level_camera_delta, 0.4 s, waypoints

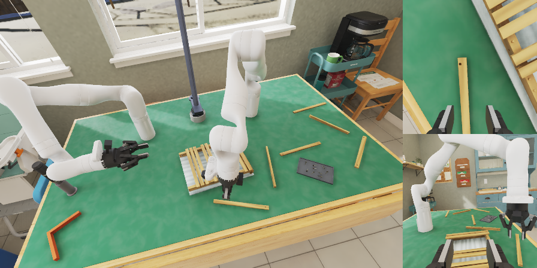R -289 554 457, 98 0 21, 21 8 -97, 39. L 38 694 344, 0 100 1, 21 -1 98, 38. Camera 795, -7 72 69, 100 10 0

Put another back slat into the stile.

R500500500500500500500 L503499489499495500505
